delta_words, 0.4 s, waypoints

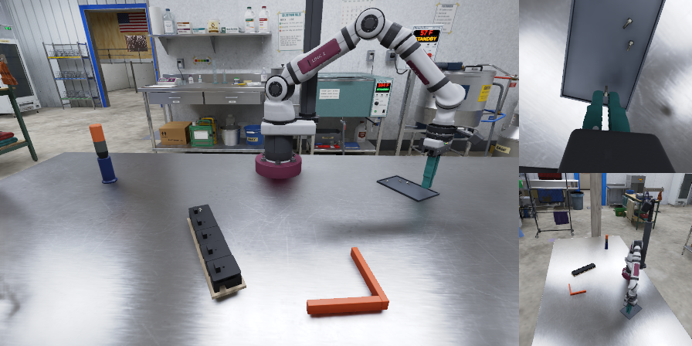R 489 341 689, -1 100 -3, 83 3 55, 6. Camera 1137, 0 40 92, 100 1 0

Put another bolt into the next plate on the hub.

R left 121 up 33 near 64 tipnear 17 cw 17 tipleft 5 close 6
